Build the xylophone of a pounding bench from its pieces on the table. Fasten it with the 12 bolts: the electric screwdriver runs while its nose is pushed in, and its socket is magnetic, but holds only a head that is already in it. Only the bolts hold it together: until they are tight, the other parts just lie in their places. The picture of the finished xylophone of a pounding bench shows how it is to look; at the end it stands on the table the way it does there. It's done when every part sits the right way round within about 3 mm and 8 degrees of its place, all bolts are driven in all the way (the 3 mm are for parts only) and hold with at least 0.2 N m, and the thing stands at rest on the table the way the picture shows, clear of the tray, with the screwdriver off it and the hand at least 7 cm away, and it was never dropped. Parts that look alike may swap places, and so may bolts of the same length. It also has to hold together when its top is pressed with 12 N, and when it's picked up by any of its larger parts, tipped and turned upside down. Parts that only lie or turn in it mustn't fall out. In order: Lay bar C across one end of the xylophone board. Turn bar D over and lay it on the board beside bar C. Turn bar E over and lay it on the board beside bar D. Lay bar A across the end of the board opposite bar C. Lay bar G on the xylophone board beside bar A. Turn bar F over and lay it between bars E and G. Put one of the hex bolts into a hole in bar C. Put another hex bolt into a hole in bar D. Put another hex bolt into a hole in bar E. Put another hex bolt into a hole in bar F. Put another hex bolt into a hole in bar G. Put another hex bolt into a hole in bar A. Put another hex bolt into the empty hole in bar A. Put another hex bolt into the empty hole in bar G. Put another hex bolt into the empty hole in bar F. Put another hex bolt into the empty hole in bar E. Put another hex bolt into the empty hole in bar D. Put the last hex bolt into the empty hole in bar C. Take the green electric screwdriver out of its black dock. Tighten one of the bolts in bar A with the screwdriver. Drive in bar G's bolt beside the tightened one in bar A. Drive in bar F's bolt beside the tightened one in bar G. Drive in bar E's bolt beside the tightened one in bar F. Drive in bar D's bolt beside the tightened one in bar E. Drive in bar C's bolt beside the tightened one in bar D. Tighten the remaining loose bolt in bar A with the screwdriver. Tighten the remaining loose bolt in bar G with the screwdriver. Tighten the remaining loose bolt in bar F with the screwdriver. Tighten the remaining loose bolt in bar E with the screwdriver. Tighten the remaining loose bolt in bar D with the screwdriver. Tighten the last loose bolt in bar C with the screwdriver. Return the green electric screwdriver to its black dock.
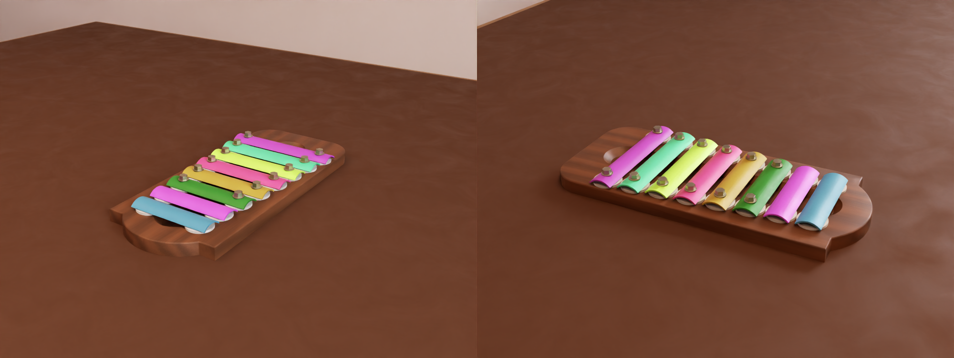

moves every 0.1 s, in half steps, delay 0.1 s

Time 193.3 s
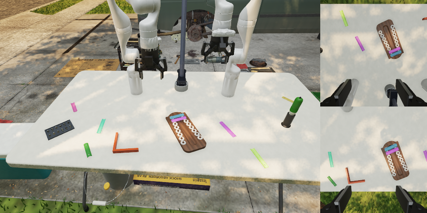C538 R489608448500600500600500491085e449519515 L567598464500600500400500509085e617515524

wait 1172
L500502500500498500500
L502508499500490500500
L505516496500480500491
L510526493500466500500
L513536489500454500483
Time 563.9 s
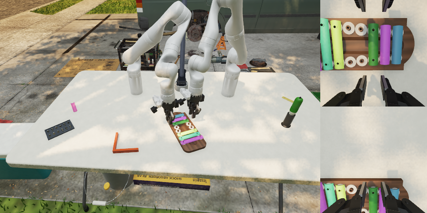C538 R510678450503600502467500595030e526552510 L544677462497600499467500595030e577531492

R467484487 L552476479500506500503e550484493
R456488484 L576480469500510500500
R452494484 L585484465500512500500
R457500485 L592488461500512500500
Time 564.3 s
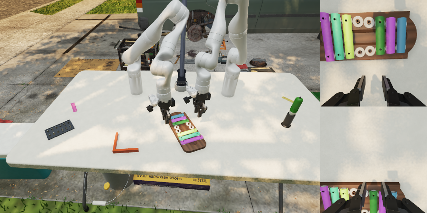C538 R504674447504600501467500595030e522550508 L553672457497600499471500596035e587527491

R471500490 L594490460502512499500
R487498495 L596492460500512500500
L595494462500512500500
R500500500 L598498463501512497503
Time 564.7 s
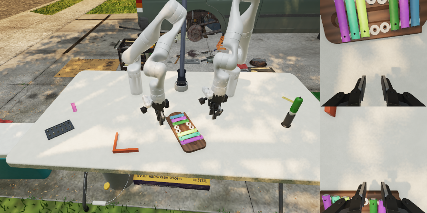C538 R497674445504600501467500595030e519549504 L573670449496600500480500598033e599525489

L596498460501512497500
L596500460499512498500
L596500460500512500500e557506481
L595502462500512500500
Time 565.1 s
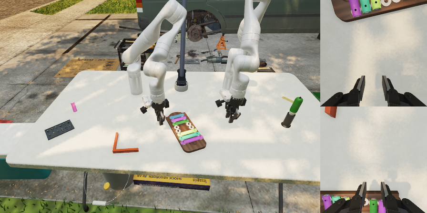C538 R497674445504600501467500595030e519549504 L593669441497600500489500599036e610526485

L597502461500512500500
L597500461499512498500
L599500460499512498500
L597500461500512500505
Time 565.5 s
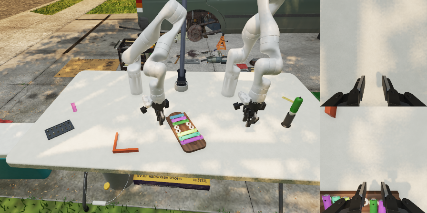C538 R497674445504600501467500595030e519549504 L611669434497600500498500600036e621527481

L598500459500512500503e559518480
L596500460499512498500
L596502460499512498500
L598502459500512500500
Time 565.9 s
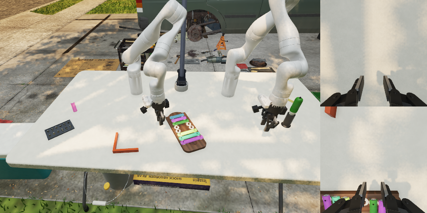C538 R497674445504600501467500595030e519549504 L634669424497600500508500600038e633531477

L596500460500512500500
L594500460499512498500
L594500460499512498500e556530482
L597500461500512500505
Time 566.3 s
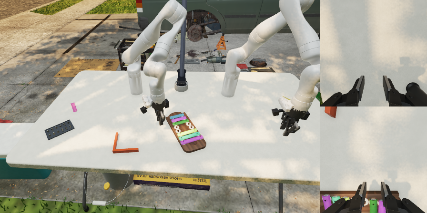C538 R497674445504600501467500595030e519549504 L654669416498600501517500599039e644536473

L597500461500512500503
L594500460499512498500
L594500460499512498500
L596500460499512498500
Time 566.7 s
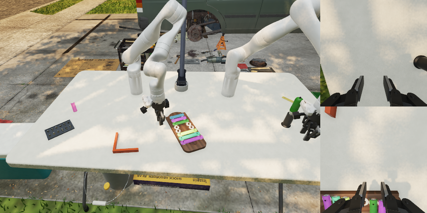C538 R497674445504600501467500595030e519549504 L672669409498600501525500597042e655544468

L597502461500512500500
L595502462500512500500
L598500468499514498500
L599502483499516498505
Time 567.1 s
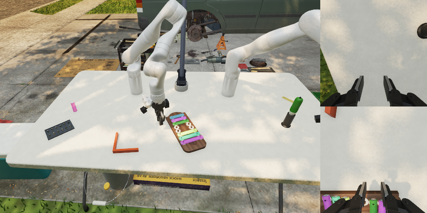C538 R497674445503600501467500595030e519549504 L692669400498600501534500594042e666556463

L599502502499518498500
L584502535500520500500e551520526
L561498566500520500500
L537498589499518498500
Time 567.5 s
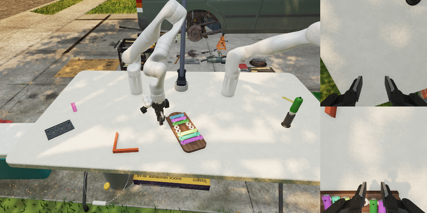C538 R497674445504600501467500595030e519549504 L714669400499600501547499588047e677565463

L514496600497514499500
L499498603497514499500
L496498605500512500503
L493498604500512500497
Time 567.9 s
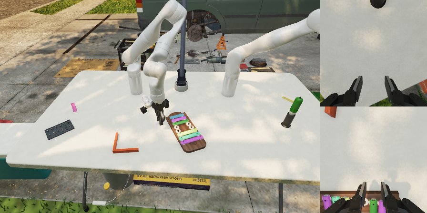C538 R497674445504600501467500595030e519549504 L719669420500600500557500582047e680554478

L493500604500512500500e499452574
L495502607500512500500
L494502606500512500500
L496500605500512500500
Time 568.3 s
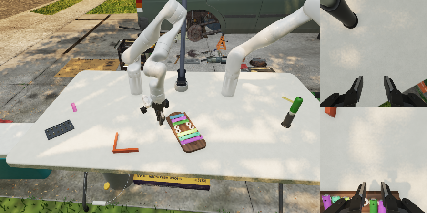C538 R497674445504600501467500595030e519549504 L717670442500600500564500577044e679544493

L496502605500512500500
L496504605500512500500
L495504603500512500500
L493508604500512500500e497482566
